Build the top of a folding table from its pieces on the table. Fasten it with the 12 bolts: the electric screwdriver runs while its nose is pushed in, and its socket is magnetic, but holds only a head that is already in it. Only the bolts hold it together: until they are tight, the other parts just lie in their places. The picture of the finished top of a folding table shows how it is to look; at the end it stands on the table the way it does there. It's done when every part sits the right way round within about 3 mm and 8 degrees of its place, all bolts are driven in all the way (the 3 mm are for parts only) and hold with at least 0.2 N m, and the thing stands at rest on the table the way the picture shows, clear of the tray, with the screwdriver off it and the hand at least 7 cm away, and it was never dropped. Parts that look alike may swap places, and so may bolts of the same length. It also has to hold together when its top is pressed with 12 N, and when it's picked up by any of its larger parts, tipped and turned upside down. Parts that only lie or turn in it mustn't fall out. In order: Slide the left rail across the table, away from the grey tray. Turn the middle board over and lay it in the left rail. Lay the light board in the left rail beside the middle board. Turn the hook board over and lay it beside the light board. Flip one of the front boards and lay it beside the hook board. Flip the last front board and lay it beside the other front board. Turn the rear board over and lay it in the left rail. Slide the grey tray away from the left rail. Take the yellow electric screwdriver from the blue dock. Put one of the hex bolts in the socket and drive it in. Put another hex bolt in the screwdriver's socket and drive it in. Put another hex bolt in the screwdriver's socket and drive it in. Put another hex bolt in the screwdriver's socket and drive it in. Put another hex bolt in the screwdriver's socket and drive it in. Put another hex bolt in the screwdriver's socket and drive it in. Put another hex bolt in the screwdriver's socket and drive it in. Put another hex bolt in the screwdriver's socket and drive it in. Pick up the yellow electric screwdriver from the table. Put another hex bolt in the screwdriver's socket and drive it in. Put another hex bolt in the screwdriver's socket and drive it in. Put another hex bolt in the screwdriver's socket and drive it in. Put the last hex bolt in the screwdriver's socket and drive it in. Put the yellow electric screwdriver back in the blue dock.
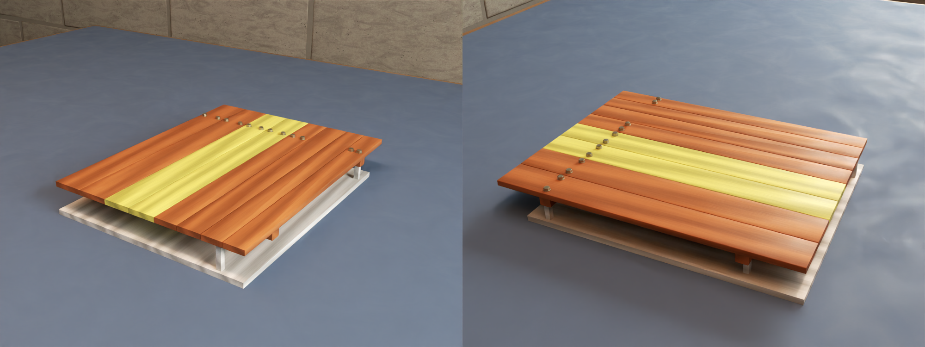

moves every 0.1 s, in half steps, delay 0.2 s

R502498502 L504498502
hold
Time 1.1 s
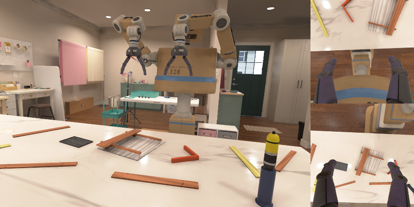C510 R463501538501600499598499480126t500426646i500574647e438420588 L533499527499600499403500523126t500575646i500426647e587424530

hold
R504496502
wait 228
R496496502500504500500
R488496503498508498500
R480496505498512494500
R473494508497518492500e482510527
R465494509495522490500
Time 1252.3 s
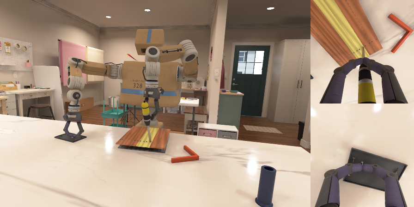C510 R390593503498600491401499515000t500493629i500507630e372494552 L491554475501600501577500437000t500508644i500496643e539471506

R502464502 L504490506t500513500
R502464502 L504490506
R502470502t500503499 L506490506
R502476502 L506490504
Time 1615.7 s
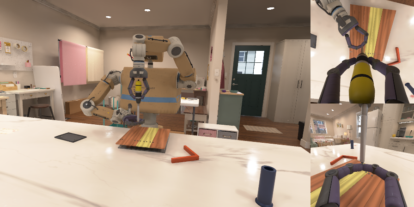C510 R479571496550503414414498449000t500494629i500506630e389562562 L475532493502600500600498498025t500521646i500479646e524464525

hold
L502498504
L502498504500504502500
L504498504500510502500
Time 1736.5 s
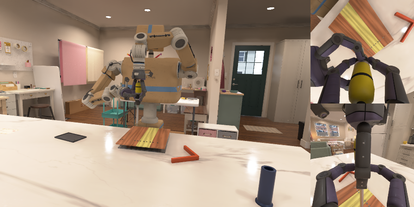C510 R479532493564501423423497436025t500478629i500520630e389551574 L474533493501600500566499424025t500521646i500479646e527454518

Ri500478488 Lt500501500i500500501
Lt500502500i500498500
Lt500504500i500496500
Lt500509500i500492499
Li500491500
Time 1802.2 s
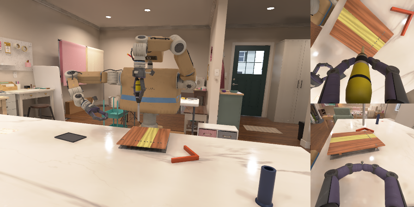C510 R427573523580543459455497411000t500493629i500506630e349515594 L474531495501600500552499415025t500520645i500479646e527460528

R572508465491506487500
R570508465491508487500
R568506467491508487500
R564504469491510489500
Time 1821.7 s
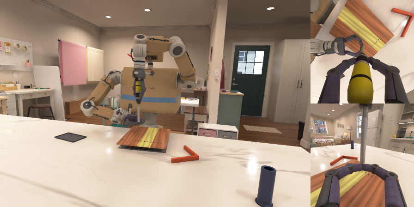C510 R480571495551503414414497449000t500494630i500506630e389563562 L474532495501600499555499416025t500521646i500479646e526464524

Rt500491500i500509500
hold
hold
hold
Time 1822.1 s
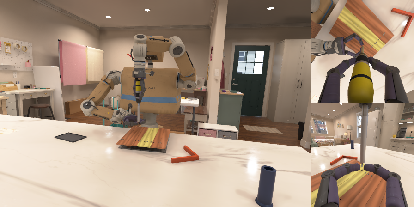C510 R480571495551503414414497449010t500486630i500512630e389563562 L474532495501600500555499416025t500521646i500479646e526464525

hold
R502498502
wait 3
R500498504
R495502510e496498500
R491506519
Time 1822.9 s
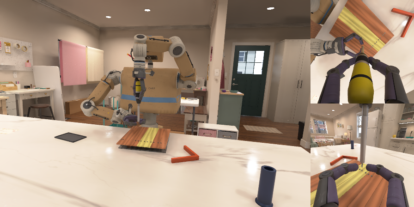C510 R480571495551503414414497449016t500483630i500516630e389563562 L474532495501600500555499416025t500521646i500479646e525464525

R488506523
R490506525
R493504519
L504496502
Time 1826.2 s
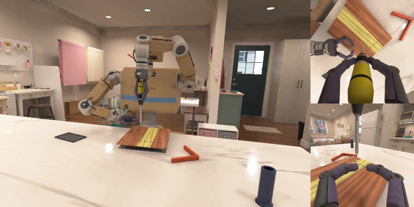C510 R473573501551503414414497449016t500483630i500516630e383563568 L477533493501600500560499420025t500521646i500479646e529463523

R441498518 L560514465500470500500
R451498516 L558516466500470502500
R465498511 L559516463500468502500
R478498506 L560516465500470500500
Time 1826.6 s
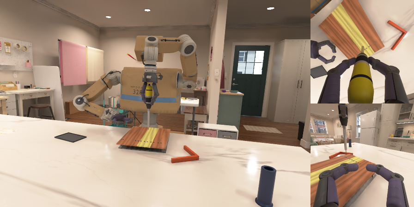C510 R459573505551503414414497449016t500483630i500516630e372557574 L490537484500600500576500435025t500521646i500479646e539462519

R490498505 L558514468498472500500
L554514470498472500500
L544510475500476500500
L537508479500482500500e516508495
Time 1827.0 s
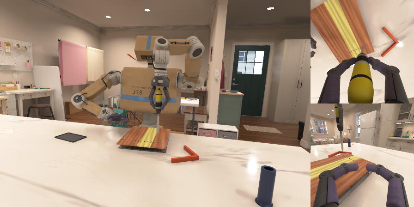C510 R455573506551503414414497449016t500483630i500516630e368554577 L502541476499600500588501453025t500521646i500479646e549465514

L527504486500486500500
L518500493500492500500
L510500497498494500500
L506500500
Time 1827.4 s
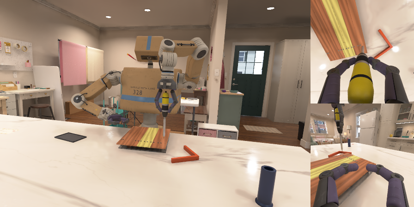C510 R455573505551503414414497449016t500483630i500516630e368554577 L509543471499600500594501465025t500521646i500479646e554467512

hold
L502496502500500500500
hold
hold
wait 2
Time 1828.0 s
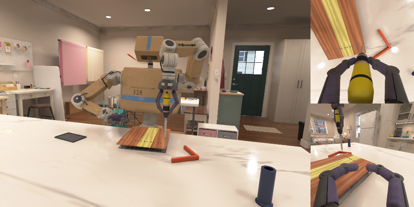C510 R455573505551503414414497449016t500483630i500516630e368554577 L510544470499600499594501467025t500521646i500479646e555467512

hold
hold
hold
hold
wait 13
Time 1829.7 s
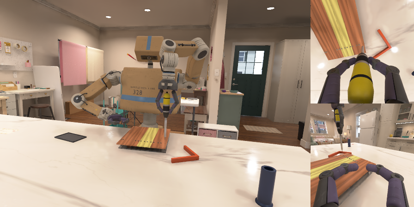C510 R455573505551503414414497449016t500483630i500516630e368554577 L510544470499600499594501467025t500521646i500479646e555467512

hold
hold
hold
hold
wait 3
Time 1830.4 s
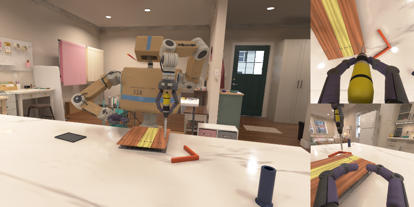C510 R455573505551503414414497449016t500483630i500516630e368554577 L510544470499600499594501467025t500521646i500479646e555467512

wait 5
L502502504
L504508506
L507514508
L507518510
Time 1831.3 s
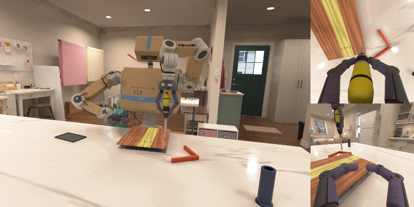C510 R455573506551503414414497449016t500483630i500516630e368554577 L510545470499600499594501467025t500521646i500479646e555467512

L505514508
L502506504
L502502502
hold
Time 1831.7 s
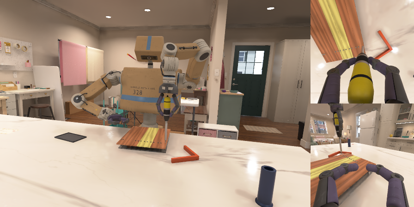C510 R455573505551503414414497449016t500483630i500516630e368554577 L511548472499600499594501467025t500521646i500479646e557469510

hold
L500496504
hold
hold
hold
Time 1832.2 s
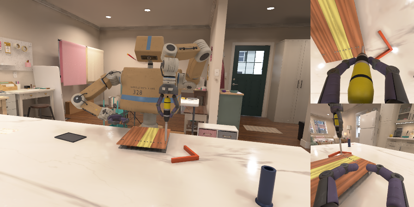C510 R455573505551503414414497449016t500483630i500516630e368554577 L511549472499600499594501467025t500521646i500479646e557470510

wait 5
L502498502
hold
L500498500
hold
hold
L502496502
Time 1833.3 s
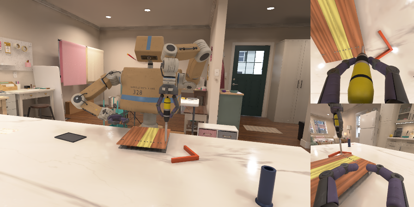C510 R455573505551503414414497449016t500483630i500516630e368554577 L511549471499600499594501467025t500521646i500479646e557470510

L504496502
L504496504
hold
L500498504
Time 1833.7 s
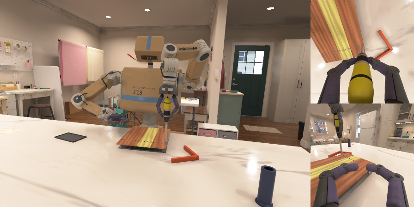C510 R455573505551503414414497449016t500483630i500516630e368554577 L511549471499600499594501467025t500521646i500479646e557470510

hold
L500496504
L500496504
hold
L498496502
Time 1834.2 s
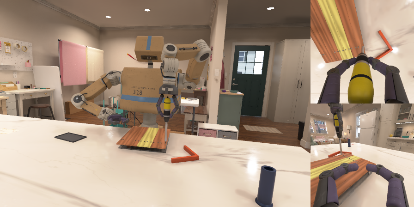C510 R455573505551503414414497449016t500483630i500516630e368554577 L511549472499600499594501467025t500521646i500479646e557470510

L500496500
hold
L502498500
hold
L504496502
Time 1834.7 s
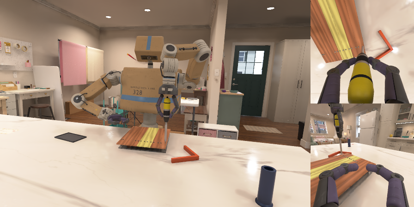C510 R455573505551503414414497449016t500483630i500516630e368554577 L511550471499600500594501467025t500521646i500479646e557470510

hold
L502498504
Li500533483
L500498504
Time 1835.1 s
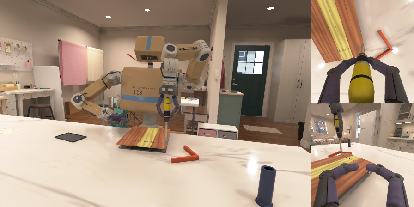C510 R455573505551503414414497449016t500483630i500516630e368554577 L511550471499600500594501467025t500521646i500479646e557470510

hold
hold
hold
Le505554465
hold
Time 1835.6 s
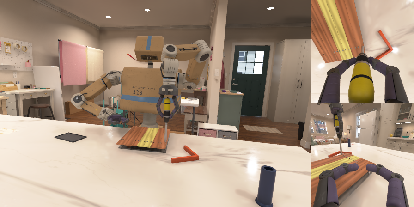C510 R455573505551503414414497449016t500483630i500516630e368554577 L511550471499600499594501467025t500521646i500479646e557470510

L506504502
L502504502e496500500
L502504504
L500504504e496496502
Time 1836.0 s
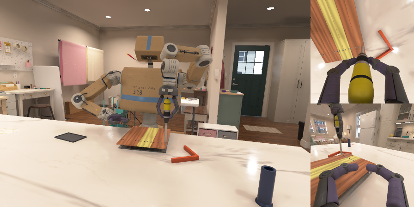C510 R455573505551503414414497449016t500483630i500516630e368554577 L511550471499600499594501467025t500521646i500479646e559477505

L500504502
L502504502e494496502
L502508502
Le496498500
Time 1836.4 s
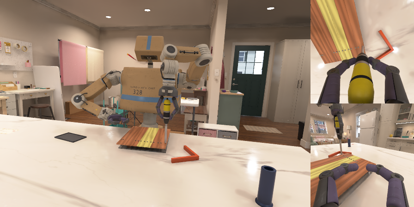C510 R455573506551502414414497449016t500483630i500516630e368554577 L511552471499600499594501467025t500521646i500480646e559476506

L502506502
L502506504e496496502
hold
L502506502e496498502
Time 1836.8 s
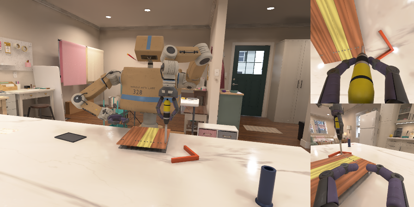C510 R455573506551502414414497449016t500483630i500516630e368554577 L511552471499600499594501467025t500521646i500480646e558475506

L502506502
hold
hold
Lt500477490
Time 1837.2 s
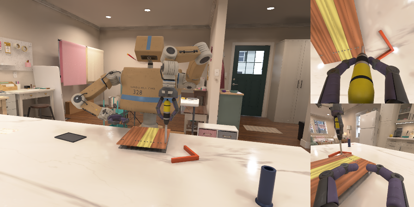C510 R455573506551503414414497449016t500483630i500516630e368554577 L511553471499600499594501467025t500521646i500480646e558473507

hold
hold
L502506502
hold
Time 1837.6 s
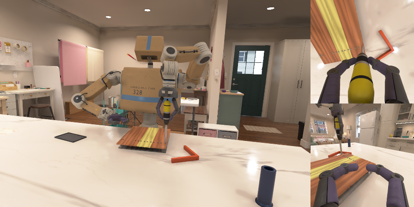C510 R455573506551503414414497449016t500483630i500516630e368554577 L511553471499600499594501467025t500521646i500479646e558473507

hold
hold
hold
L502506504
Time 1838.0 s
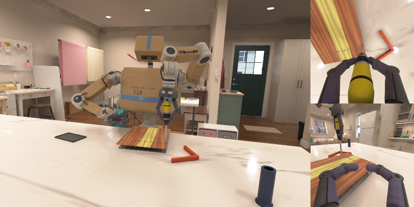C510 R455573506551503414414497449016t500483630i500516630e368554577 L511553471499600499594501467025t500521646i500479646e558473507

hold
hold
hold
hold
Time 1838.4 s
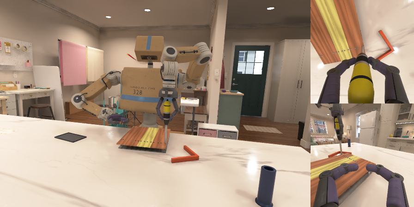C510 R455573506551503414414497449016t500483630i500516630e368554577 L511553471499600499594501467025t500521646i500479646e558474507

hold
hold
L502506502
hold
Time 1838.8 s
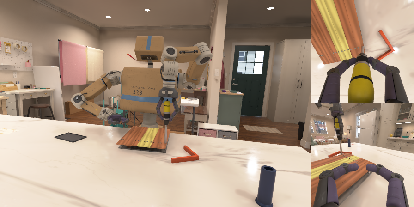C510 R455573506551503414414497449016t500483630i500516630e368554577 L511553471499600499594501467025t500521646i500479646e558474507

hold
hold
hold
L500506504
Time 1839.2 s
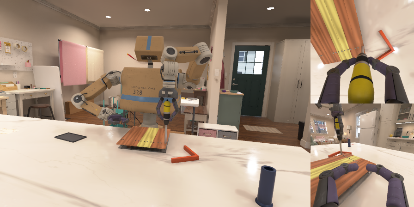C510 R455573506551503414414497449016t500483630i500516630e368554577 L511553471499600499594501467025t500521646i500479646e558474507

hold
hold
hold
hold
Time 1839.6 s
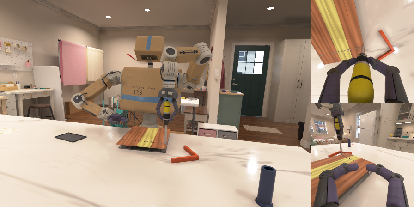C510 R455573506551503414414497449016t500483630i500516630e368554577 L511554471499600499594501467025t500521646i500480646e558474507

hold
hold
hold
hold
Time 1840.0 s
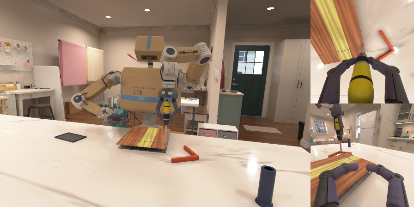C510 R455573506551503414414497449016t500483630i500516630e368554577 L511554471499600499594501467025t500521646i500480646e558474507

L502504502
hold
hold
hold
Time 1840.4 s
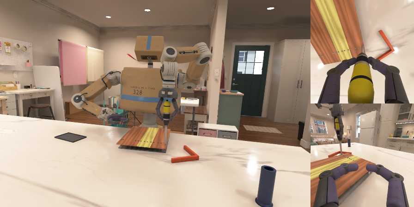C510 R455573506551503414414497449016t500483630i500516630e368554577 L511554471499600499594501467025t500521646i500479646e558474507

hold
hold
hold
hold
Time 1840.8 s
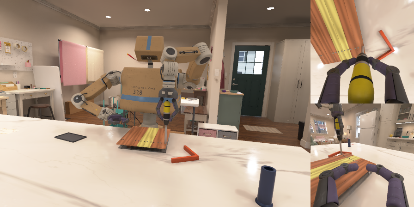C510 R455573506551503414414497449016t500483630i500516630e368554577 L511554471499600499595501467025t500521646i500479646e558474507

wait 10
L504500502502500502500
L512500499505500510500
L520500497505500516500
L528502494508500521500
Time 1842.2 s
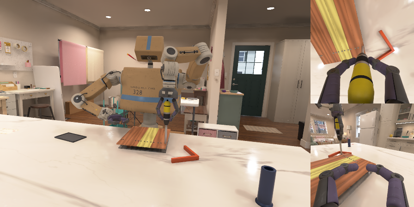C510 R455573506551502414414497449016t500483630i500516630e368554577 L511553471498600500594502467025t500521646i500479646e558474507

L530504494510500523500
L531506492510500525500
L529508492508500525500
L526508494508500521500
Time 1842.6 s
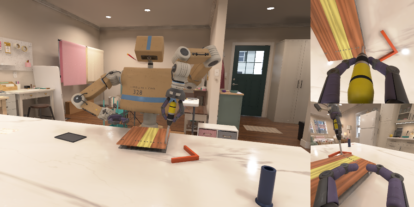C510 R455573506551503414414497449016t500483630i500516630e368554577 L516553470485599505593516468025t500521646i500479646e570477507

L522506496507500518500
L512500499
L504492502
L500482504
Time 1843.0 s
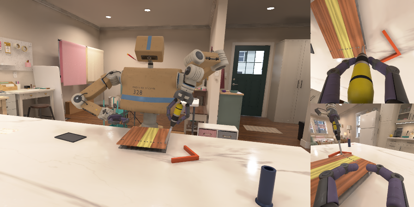C510 R455573505551503414414497449016t500483630i500516630e368554577 L521554468469595510589533469025t500521646i500479646e580482507

L498474504
L492470507498500494500
R500498502 L485472509495500486500
L475470512493500481500
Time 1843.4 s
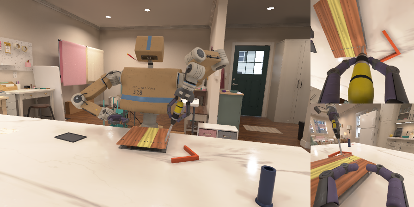C510 R455573505551503414414497449016t500483630i500516630e368554577 L521551468469595510589532469025t500521646i500479646e581481508

L471470512492500477500
L469470514490500475500e423460510
L469474514490500475500
L475478514492500477500e425466518
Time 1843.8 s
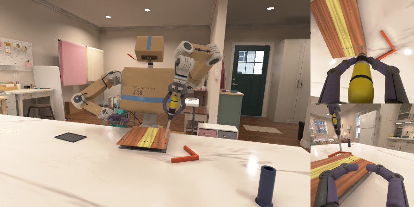C510 R455573505551503414414497449016t500483630i500516630e368554577 L516545470484599505593517468025t500521646i500479646e571474508

L483484509495500484500
L492490505497500492500
hold
hold
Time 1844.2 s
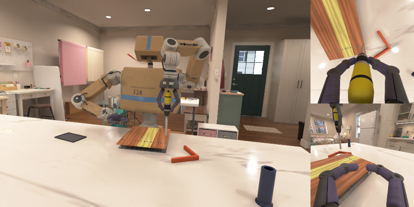C510 R455573505551502414414497449016t500483630i500516630e368554577 L511542472498600500594502467025t500521646i500479646e557467512

Li500532484
hold
hold
hold
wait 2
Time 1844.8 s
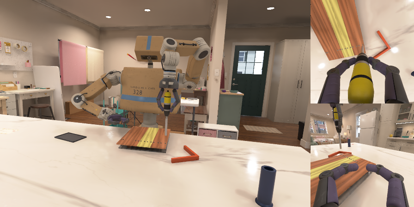C510 R455573505551503414414497449016t500483630i500516630e368554577 L511542471499600500594501467025t500521646i500479646e556467512

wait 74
R500492502e501502508 L500492504
R500480502e501504534 L500480502498500500500e495498492
R500464504e506498554 L500462502e497492484
R500450504e512486559 L502450504e495478484
R502444502e516476555 L502444504e493460492
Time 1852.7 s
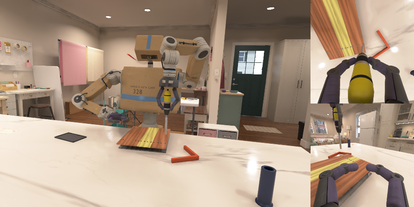C510 R455572505551503414414497449016t500483630i500516630e368555581 L511541471499600499594501467025t500521646i500479646e556467511

R502444502e520472549 L502444504e492450497
R500450502e521472545 L502448502e490452499
R500460502e525480542 L500460502e492462497
R500480502e527496538 L500480502
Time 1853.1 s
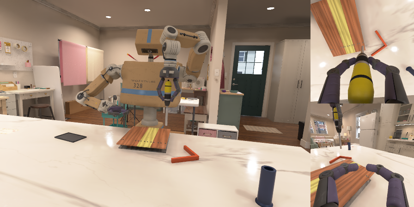C510 R455559505551503414414497449016t500483630i500516630e370552592 L511528471498600499594501467025t500521646i500479646e556459510

L502492502
hold
hold
hold
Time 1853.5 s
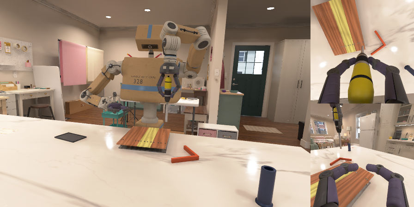C510 R455556505551503414414497449016t500483630i500516630e375550600 L511525471499600499594501467025t500521646i500479646e556454510

Li500532485
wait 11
R504492504 L498496506
R506482506500498500500 L491498511500504500500
R513466509500494498500t500490501i500511501 L479502516500510500500e478494506
